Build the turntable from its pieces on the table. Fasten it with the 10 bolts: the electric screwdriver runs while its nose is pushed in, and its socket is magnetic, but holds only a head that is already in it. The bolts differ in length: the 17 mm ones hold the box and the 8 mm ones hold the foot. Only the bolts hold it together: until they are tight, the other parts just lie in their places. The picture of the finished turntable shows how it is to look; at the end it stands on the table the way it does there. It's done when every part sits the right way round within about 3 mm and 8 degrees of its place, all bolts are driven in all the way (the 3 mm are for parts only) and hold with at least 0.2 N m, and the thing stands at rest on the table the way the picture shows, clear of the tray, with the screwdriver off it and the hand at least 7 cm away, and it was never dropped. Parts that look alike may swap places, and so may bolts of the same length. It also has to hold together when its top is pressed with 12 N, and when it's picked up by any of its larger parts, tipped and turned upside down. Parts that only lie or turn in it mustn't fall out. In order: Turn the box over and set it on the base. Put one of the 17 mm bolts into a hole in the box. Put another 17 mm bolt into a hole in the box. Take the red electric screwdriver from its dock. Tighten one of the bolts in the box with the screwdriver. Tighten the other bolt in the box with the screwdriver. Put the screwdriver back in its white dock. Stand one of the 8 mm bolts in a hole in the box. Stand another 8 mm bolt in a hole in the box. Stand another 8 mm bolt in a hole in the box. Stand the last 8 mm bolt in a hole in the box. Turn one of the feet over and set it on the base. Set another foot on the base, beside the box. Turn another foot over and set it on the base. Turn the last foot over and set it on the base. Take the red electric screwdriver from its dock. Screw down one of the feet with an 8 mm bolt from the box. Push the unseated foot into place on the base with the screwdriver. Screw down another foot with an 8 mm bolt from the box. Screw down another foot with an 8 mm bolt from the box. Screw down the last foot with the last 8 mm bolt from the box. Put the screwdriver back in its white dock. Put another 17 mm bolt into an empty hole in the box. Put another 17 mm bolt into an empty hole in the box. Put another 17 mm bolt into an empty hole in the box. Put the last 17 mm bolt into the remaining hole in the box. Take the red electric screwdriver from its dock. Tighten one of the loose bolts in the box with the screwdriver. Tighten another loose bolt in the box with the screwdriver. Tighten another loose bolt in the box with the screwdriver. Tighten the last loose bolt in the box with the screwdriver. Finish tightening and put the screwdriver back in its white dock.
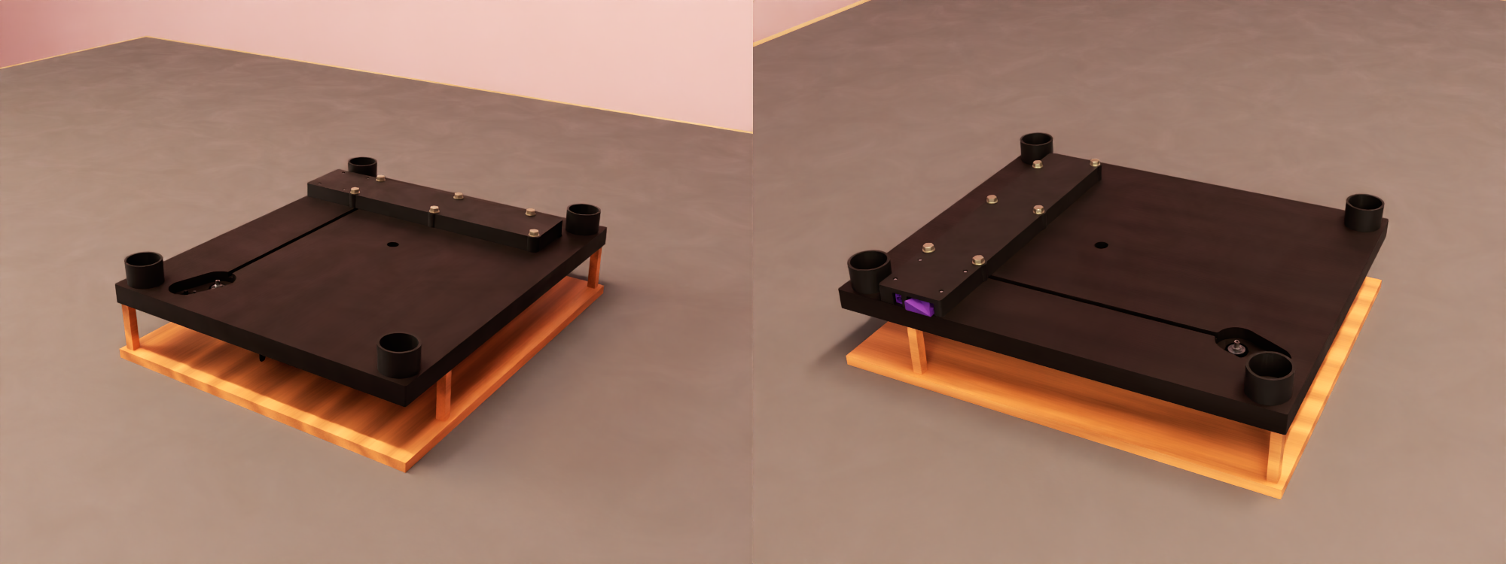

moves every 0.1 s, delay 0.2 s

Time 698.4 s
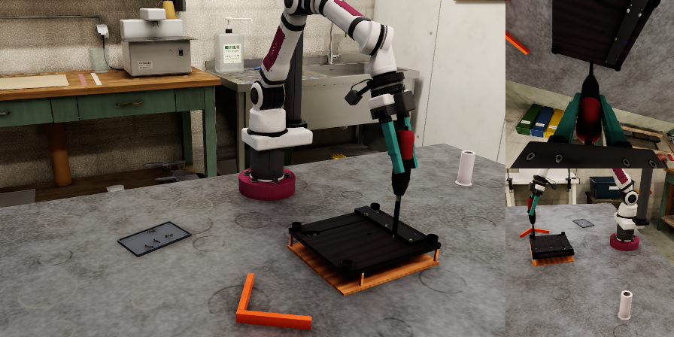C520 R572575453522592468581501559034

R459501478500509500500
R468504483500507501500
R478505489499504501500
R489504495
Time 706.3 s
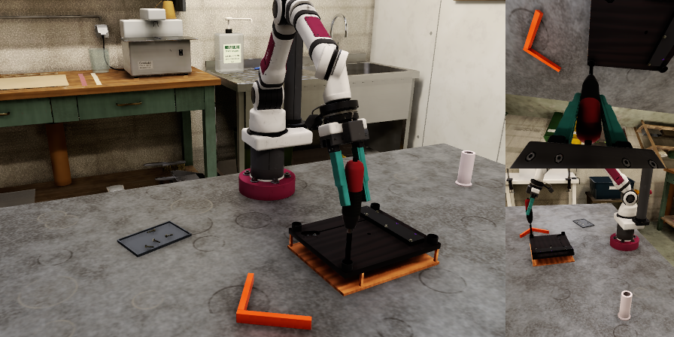C520 R547585439516592464590501543034

R500504500
hold
hold
hold
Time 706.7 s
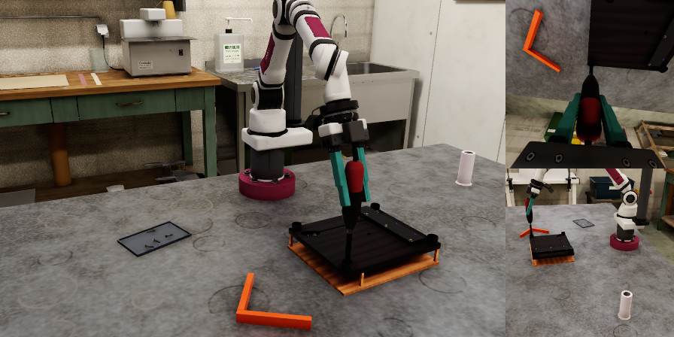C520 R547585439516592464590501543034

hold
hold
hold
hold
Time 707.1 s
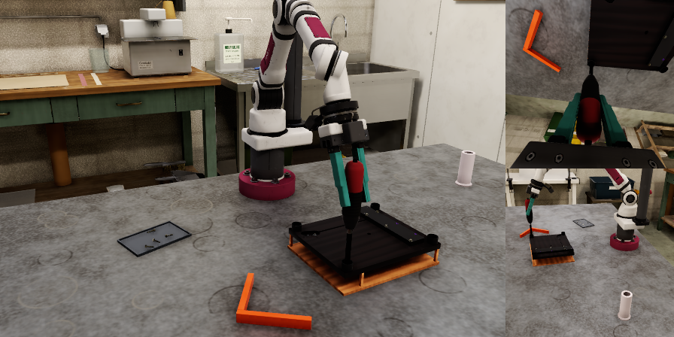C520 R547585439516592464590501543034

R500504500
hold
hold
hold
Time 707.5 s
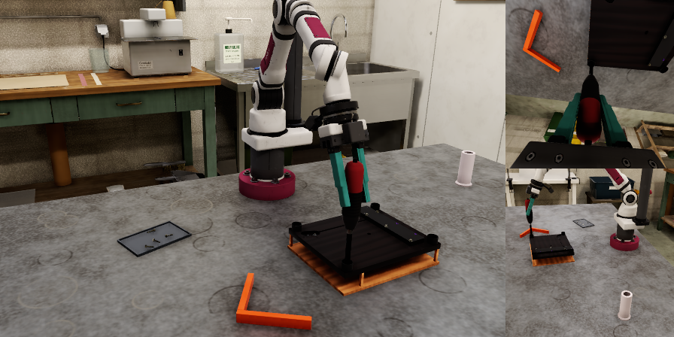C520 R547586439516592464590501543034

hold
hold
hold
hold
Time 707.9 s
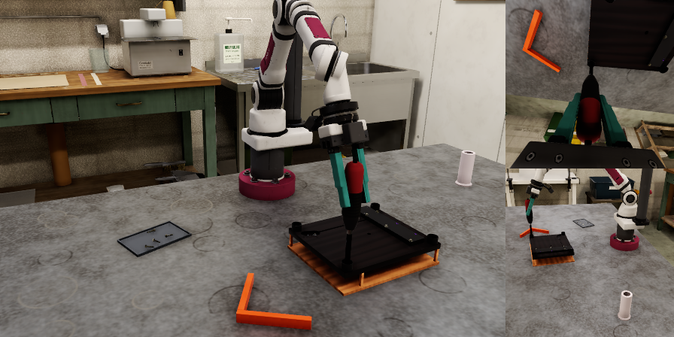C520 R547586439516592464590501543034

R500503500
hold
hold
hold
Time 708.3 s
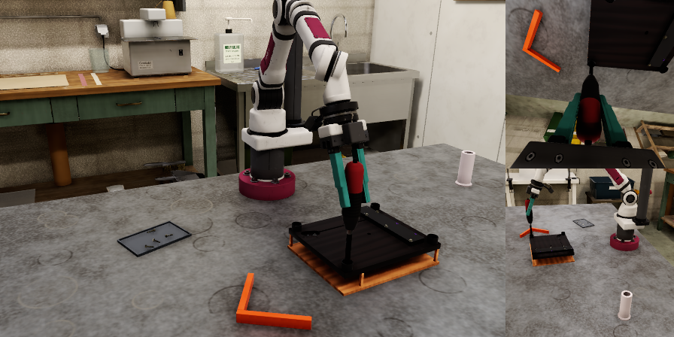C520 R547586439516592464590501543034

R500504500
hold
hold
hold
hold
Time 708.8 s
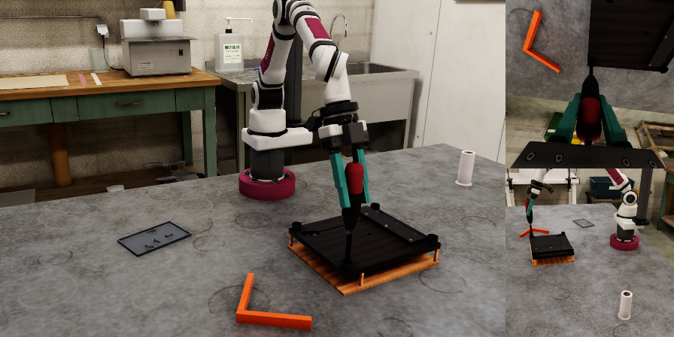C520 R547586439516592464590501543034

hold
hold
hold
hold
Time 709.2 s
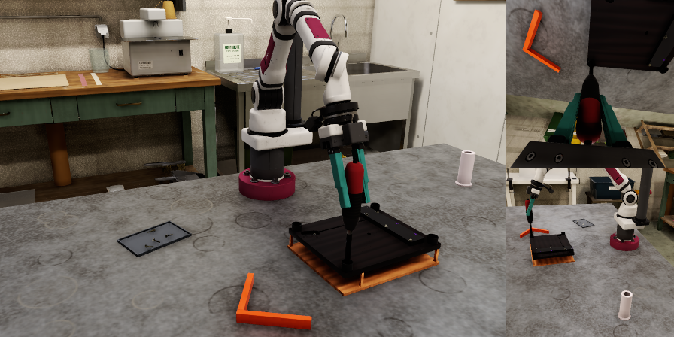C520 R547586439516592464590501543034

hold
hold
hold
hold
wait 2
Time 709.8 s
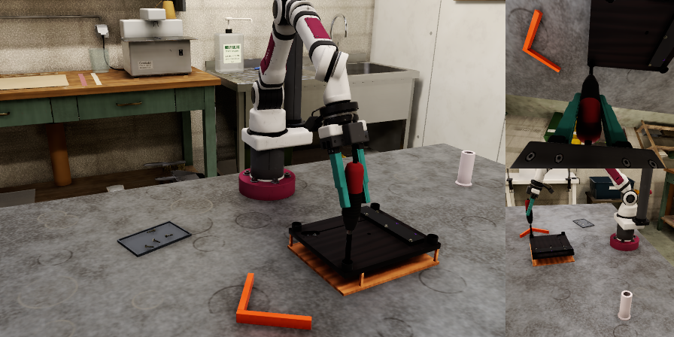C520 R547586439516592464590501543034

hold
hold
hold
hold
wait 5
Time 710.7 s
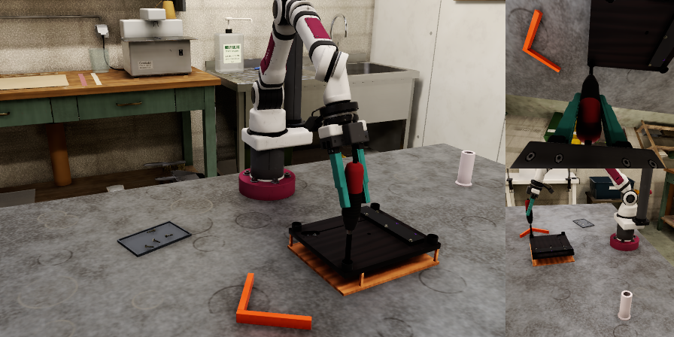C520 R547586439516592464590501543034

hold
hold
hold
hold
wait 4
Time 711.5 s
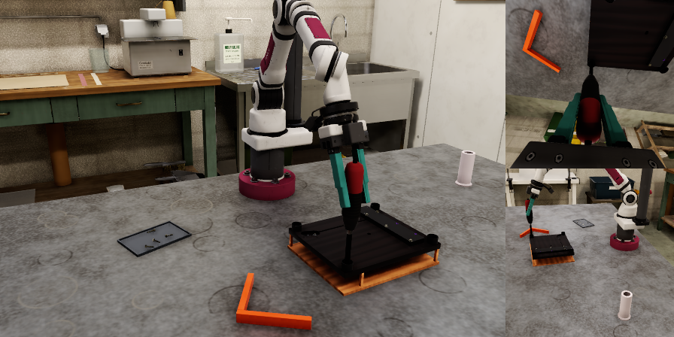C520 R547586439516592464590501543034

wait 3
R500503500
R500502500500499500500
R500500500500498500500
R501499500500498500500
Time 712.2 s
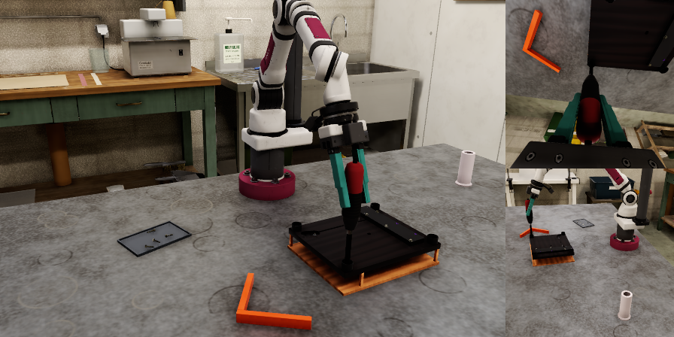C520 R547586439516592464590501543034

R501499500500498500500
R500498500500498500500
R500497500
R500496500
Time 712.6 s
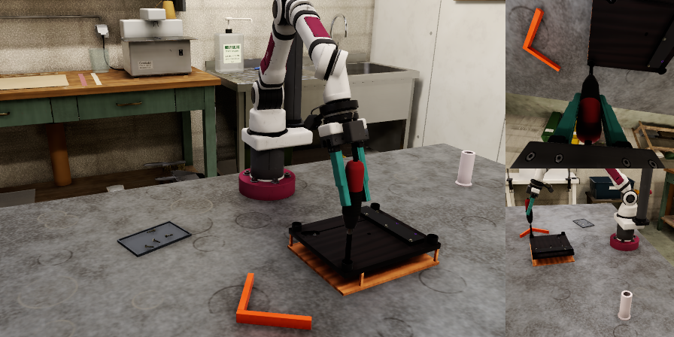C520 R547585439516592465589502546034

R500496500
R500497500
R500498500
hold
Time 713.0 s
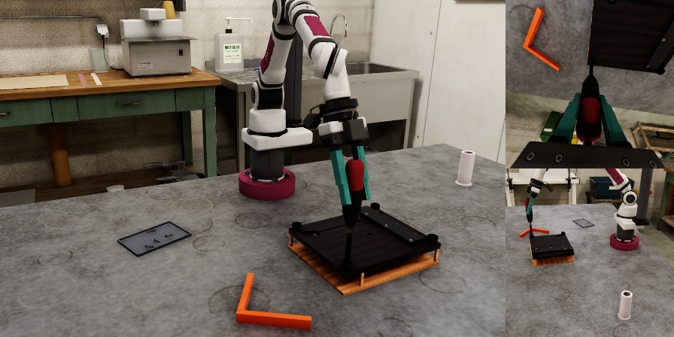C520 R547584439517592465589501547034

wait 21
R500498500
R500497500
R500495500
R500492500
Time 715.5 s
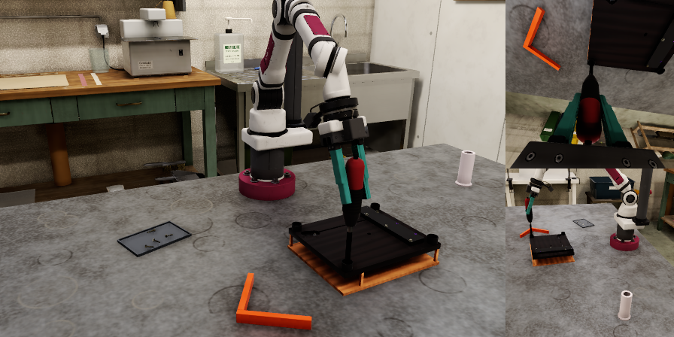C520 R547584439517592465589501546034

R500490500
R500492501
R500494500
hold
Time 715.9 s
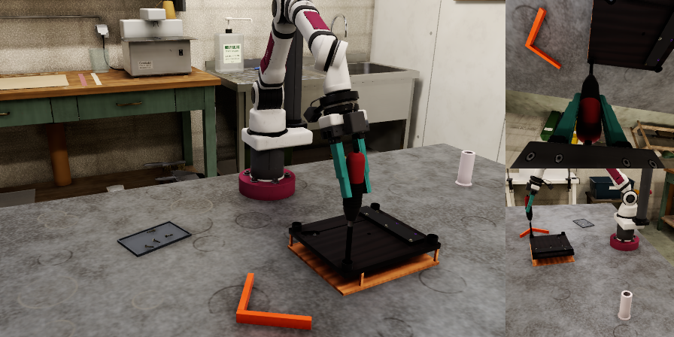C520 R547581439517592465589501546034

hold
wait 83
R500496501
R502493502500499500500
R507491507500498500500
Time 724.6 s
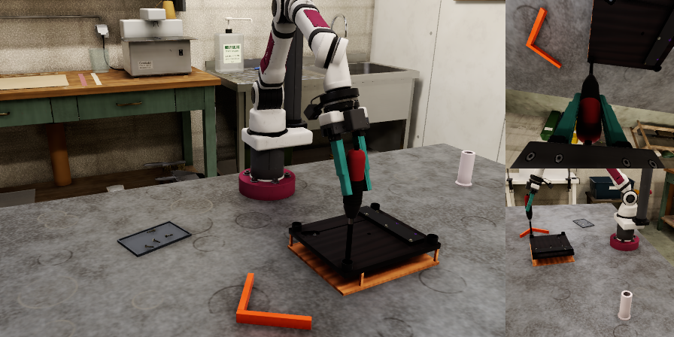C520 R547580439517592465589501546034

R514490513499496500500
R522493521500494500500
R528497528500492500500
R531500533500491500500
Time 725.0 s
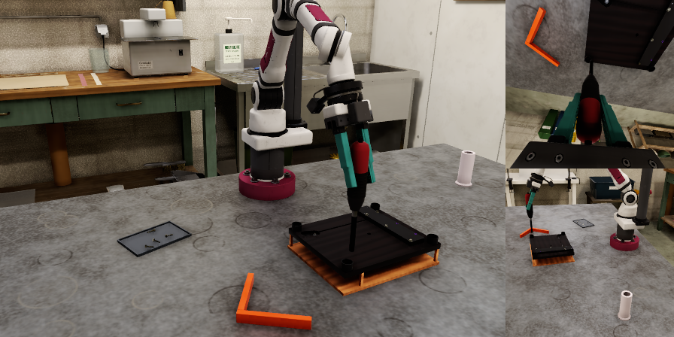C520 R551577442518592465587502549034

R531501535501491500500
R529501537501491500500
R527501539501490499500
R524501540501490499500
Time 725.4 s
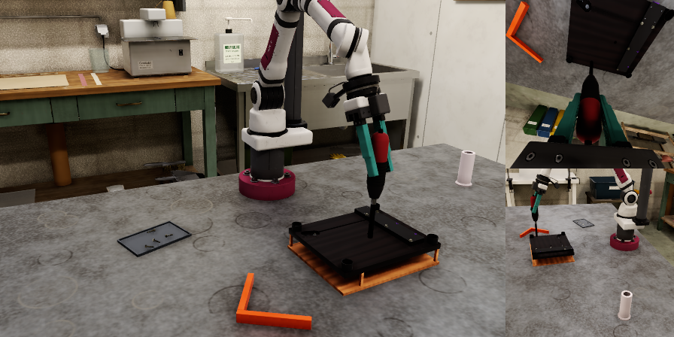C520 R564576455522592467580503560034

R522501538501491500500
R517503531501493500500
R512505524501494500500
R507504514
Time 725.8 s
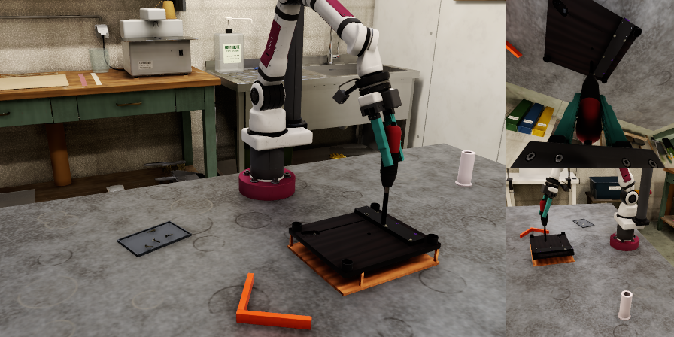C520 R575577472526592470571503570034

R503504506
hold
hold
hold
